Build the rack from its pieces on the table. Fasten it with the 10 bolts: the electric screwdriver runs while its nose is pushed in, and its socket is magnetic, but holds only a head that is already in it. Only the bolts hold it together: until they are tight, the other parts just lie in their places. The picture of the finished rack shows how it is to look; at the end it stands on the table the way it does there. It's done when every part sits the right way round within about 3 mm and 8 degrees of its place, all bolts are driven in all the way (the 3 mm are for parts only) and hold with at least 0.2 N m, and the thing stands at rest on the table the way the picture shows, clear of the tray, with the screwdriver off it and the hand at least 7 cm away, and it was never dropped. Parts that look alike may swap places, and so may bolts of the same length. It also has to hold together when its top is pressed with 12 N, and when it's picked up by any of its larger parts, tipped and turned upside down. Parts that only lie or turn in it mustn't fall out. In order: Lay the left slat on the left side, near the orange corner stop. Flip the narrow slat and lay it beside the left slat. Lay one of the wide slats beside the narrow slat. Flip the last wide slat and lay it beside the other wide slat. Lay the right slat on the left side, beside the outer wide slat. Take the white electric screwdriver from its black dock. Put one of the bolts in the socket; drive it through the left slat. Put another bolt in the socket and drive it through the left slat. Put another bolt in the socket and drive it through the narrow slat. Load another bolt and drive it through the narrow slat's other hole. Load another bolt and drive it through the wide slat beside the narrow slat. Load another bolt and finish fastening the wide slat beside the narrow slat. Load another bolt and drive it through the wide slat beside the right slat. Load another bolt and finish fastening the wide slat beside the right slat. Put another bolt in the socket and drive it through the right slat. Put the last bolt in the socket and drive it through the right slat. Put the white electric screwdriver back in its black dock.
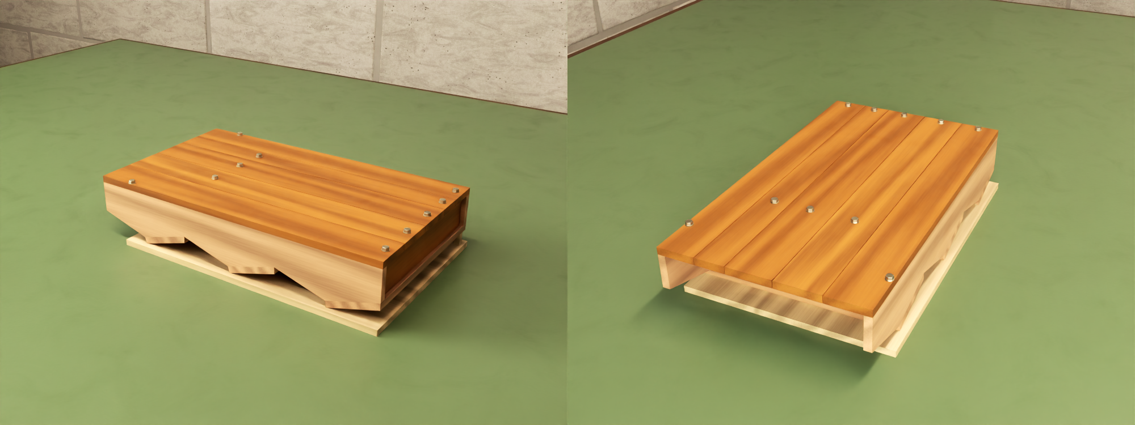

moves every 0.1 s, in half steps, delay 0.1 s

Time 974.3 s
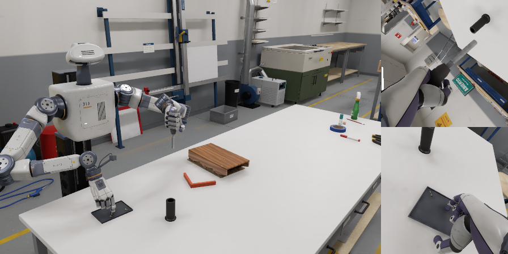C518 R416693555499597525560520423042t515508618i515586619m507543574r490540566l479539560e320646544 L499612589583509445556481581000t535436603i520461566m505463566r491469564l479470563e495632706

R499496488 Ll499489485
R498490494
R498480499 Lr498490491
R500474500t500505495i501491489e502484491
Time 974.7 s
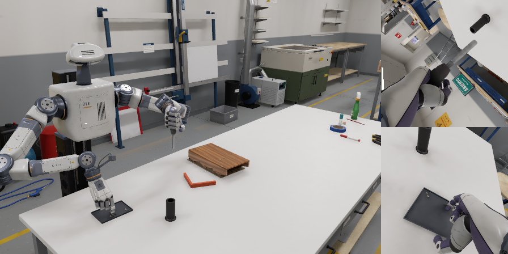C518 R416692553499597525560520423042t515508618i515586619m507543574r490540566l479539560e319645544 L499612589583509445556481581000t535436603i520461566m505463566r491469564l479470563e495632706

R503476495498500499500t501512488i501488488
R505484488493500496500t501511490i501490491
R508492483488500495500t501509494i501491498
R511498480486502494500t502510499i502488500 Li500494492
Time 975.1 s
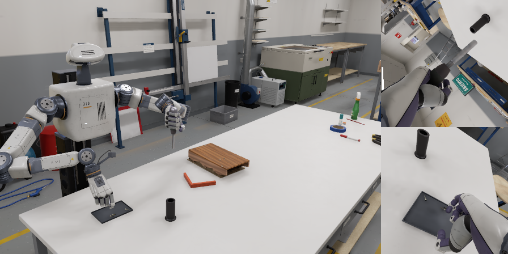C518 R417688552501598521560517422024t516519607i516573608m507543574r490540566l479539560e319643543 L499612589583509445556481581000t535436603i520461566m505463566r491469564l479470563e495632706

R513502480485502492500t501509500i501488500
R512502478485502492500i501494500
R512502476483502492500t500506500i500495500
R510502476484502494500t500506500
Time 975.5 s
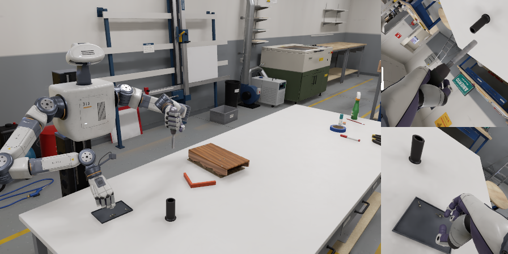C518 R419688547506599512560506420008t517529607i518561608m507543574r490540566l479539560e319644543 L499612589583509445556481581000t535436603i520461566m505463566r491469564l479470563e495632706

R508504479486502494500t500499499i500497499
R508508483488500493500t501503497i502492496m500500498r500500498l500500498
R505514488t502511493i503486492m500500497r500500497
R503518495495500497500t502516491i503485490m500500497r500500497l501500497
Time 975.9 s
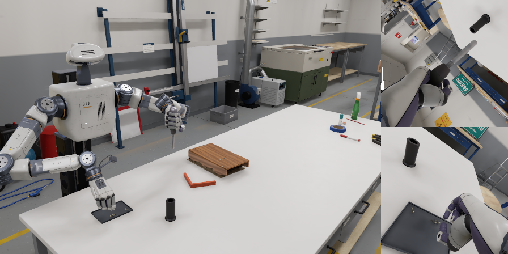C518 R421689543510599502560496420000t518534605i519554606m507543573r490540565l479539559e319645544 L499612589583509445556481581000t535436603i520461566m505463566r491469564l479470563e495632706

R501516498t499496503i498508504m500500502r500500502l500500501
R501514502t499497503m500500502r500500502l500500502
Rt499497503m500500502r500500502 Lr499489492
Rm499500501
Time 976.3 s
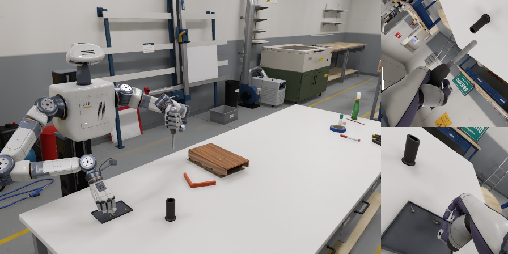C518 R422692542511599501559494420000t518536606i518557607m507543573r490540565l479539559e319646545 L499612589583509445556481581000t535436603i520461566m505463566r491469564l479470563e495632706

hold
hold
hold
hold
hold
Lr498490491
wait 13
Lr499490491
hold
hold
hold
hold
R502504501
R503508503
R506510507
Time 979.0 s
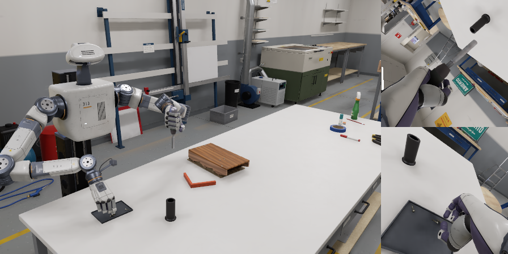C518 R422692542511599501559494420000t517536606i518559608m506543574r490540566l479539559e319646545 L499612589583509445556481581000t535436603i520461566m505463566r491469564l479470563e495632706

R506510507
R506510505 Ll499489485
R506510505
R506508505
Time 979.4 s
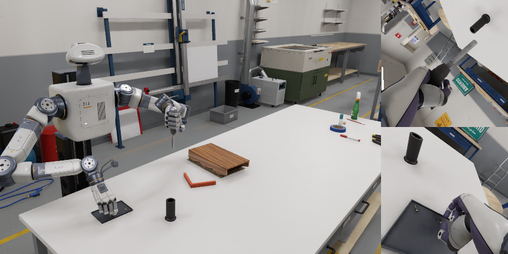C518 R423695543510599501559495420000t517536606i518559608m506543574r490540566l479539559e321648545 L499612589583509445556481581000t535436603i520461566m505463566r491469564l479470563e495632706

R507510504
R506510505
R506510505
R501508502
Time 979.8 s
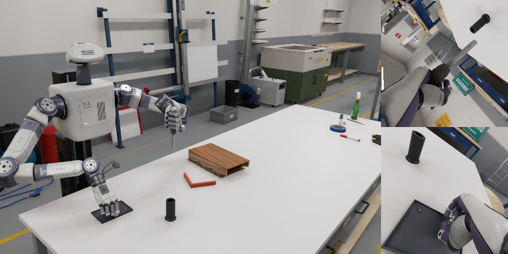C518 R424697544511599501559495420000t517536606i518559608m506543574r490540566l479539559e322649546 L499612589583509445556481581000t535436603i520461566m505463566r491469564l478470563e495632706

R500510500
R498510501
R499508502
R500500500
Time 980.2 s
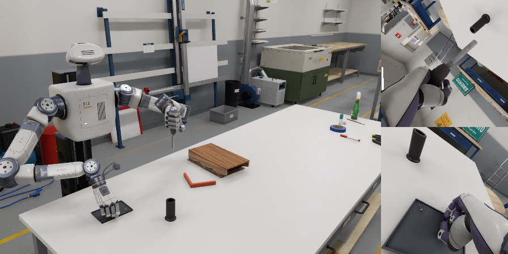C518 R424698544511599501559494420000t517536606i518559607m506543574r490540566l479539559e322650546 L499612589583509445556481581000t535436603i520461566m505463566r491469564l478470563e495632706

R500498500
hold
hold
hold
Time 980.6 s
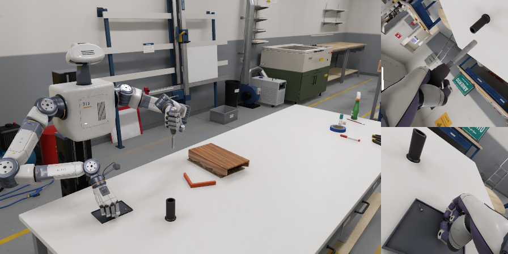C518 R424698544511599501559494420000t517536606i518559608m506543574r490540566l479539559e322650546 L499612589583509445556481581000t535436603i520461566m505463566r491469564l478470563e495632706

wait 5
R497502505
R494504508 Lr498490492
R491506511
R491508511
R491506511
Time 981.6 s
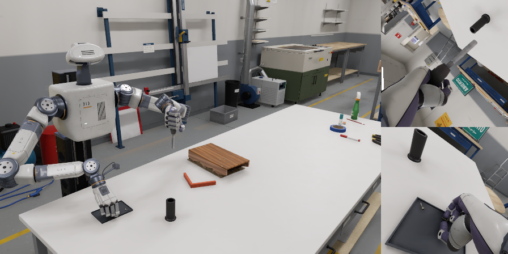C518 R424698546511599501559494420000t517536606i518559607m506543574r490540566l479539559e321650547 L499612589583509445556481581000t535436603i520461566m505463566r491469564l478470563e495632706

R491506511
R491504511
R491504511t500501501i500497500
R492504509t500501500i500498499
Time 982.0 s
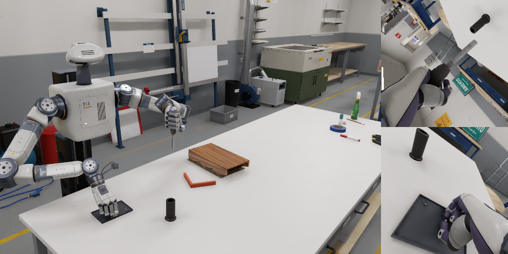C518 R422699548511599501559494420000t517537605i518559608m506543574r490540566l479539559e320651547 L499612589583509445556481581000t535436603i520461566m505463566r491469564l478470563e495632706

R495506504t501503499i501496498m500500498r500501498l500500498
Rt501505498i501495497m500500497r500500497l501500497 Lr499490491
Rm500500497r500500497
Ri500497499m500500497r500500497l501501497
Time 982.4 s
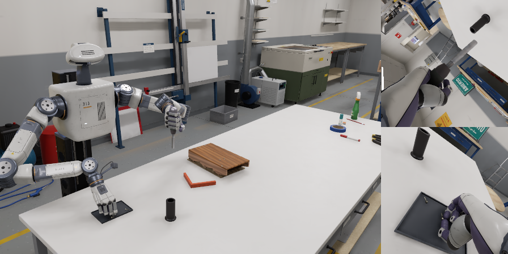C518 R421699549511599501559494420000t518540604i519555606m506543572r490540564l479539558e320651547 L499612589583509445556481581000t535436603i520461566m505463566r491469564l478470563e495632706

R500504500m500500497r500500497
Rt500500501i500498500m500500497r500500497l500500498
Rt500499501i500499501m500500497r500500497l500500498
Ri500500501r500501498
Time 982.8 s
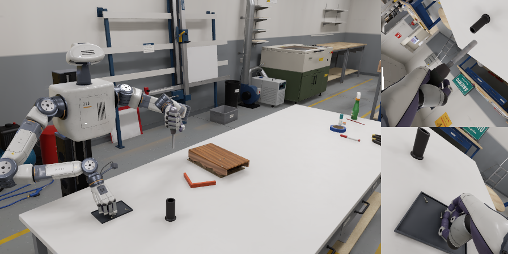C518 R421699549511599501559494420000t518542604i519554606m506543568r490540560l479540555e320651547 L499612589583509445556481581000t535436603i520461566m505463566r491469564l478470563e495632706

R500506500t500498502i500501501m500501499l500501499
Rm500501501r499501501l500500501
Rm500501503r499500503l500500502
Rt500501500i500498500m500500502r500500502
Rt500503499i500496499m500500499r500501499l500500499
